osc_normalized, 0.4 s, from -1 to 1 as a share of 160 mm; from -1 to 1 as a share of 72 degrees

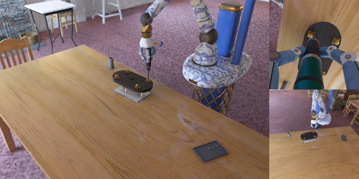R 359 -222 264, -4 4 -100, 98 -20 -4, 21, tips 0 -25 145, 16 8 145, -12 5 146. Base. Camera 1382 713 933, -59 -60 -54, -72 70 0

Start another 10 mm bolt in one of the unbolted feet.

[0.003, 0.001, -0.021, 0.000, 0.000, 0.000, 0.91, 0.000, 0.000, 0.000, 0.000, 0.000, 0.000, 0.001, 0.006, -0.001, 0.000, 0.000, 0.000]
